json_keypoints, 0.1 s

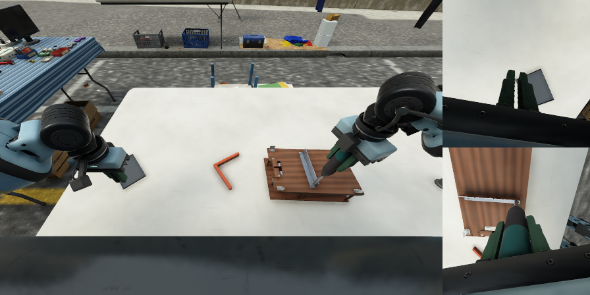R 402 -326 234, 1 -1 -100, -97 -26 -1, 33. L 377 300 182, 0 0 -100, 0 100 0, 7. Base. Camera 156 0 608, 62 0 -78, 0 -100 0
{"right": {"points": [401.0, -324.7, 353.7, 427.8, -319.7, 233.9, 376.8, -333.2, 233.5]}, "left": {"points": [377.9, 300.4, 302.2, 377.3, 313.7, 182.2, 377.3, 286.9, 182.2]}, "base": [0.0, 0.0, 0.000]}

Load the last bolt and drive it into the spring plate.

{"right": {"points": [401.3, -324.6, 348.7, 412.0, -323.9, 228.8, 392.6, -329.0, 228.7]}, "left": {"points": [378.3, 300.2, 302.6, 377.8, 314.4, 182.6, 377.8, 285.9, 182.6]}}
